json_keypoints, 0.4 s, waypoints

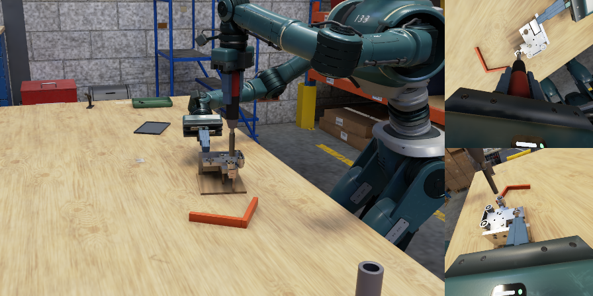R 527 70 844, -6 93 -37, 100 6 0, 0. L 468 186 1006, 0 -1 -100, -68 -73 1, 31. Base. Camera 585 1378 1267, -7 -95 -31, -100 7 1
{"right": {"points": [534.1, -41.1, 888.4, 517.4, 69.8, 844.4, 537.3, 71.0, 844.3]}, "left": {"points": [468.0, 186.5, 1126.0, 450.4, 166.9, 1006.2, 485.2, 204.2, 1005.8]}, "base": [0.0, 0.0, 0.000]}

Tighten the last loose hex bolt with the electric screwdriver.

{"right": {"points": [534.0, -41.2, 888.3, 517.3, 69.7, 844.3, 537.3, 70.8, 844.3]}, "left": {"points": [468.2, 186.6, 1123.3, 461.0, 178.5, 1003.3, 474.7, 193.3, 1003.2]}}
